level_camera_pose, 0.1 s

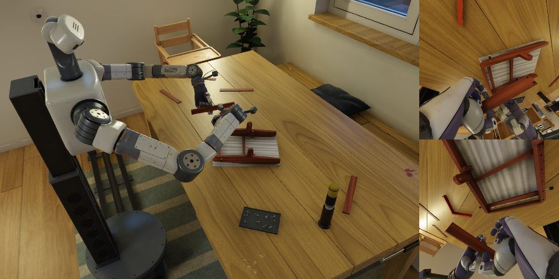R -20 838 1234, -41 0 91, -8 100 -3, 24, tips 17 20 106, 17 74 107, 7 43 74, -10 40 66, -21 39 60. L -50 843 1269, 35 5 -94, 4 -100 -4, 12, tips 16 -28 106, 17 -66 107, 6 -45 63, -10 -43 56, -22 -42 50. Base. Camera 1037, -4 63 78, 100 7 0
R495710559459500591492600497024t500500500i500500500m500500500r500500500l500500500 L488711567535505406504400496012t500500500i500500500m500500500r500500500l500500500 B500500500

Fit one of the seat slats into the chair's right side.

Ri500500501 L488709563540501408507400502000t500493497i501507497
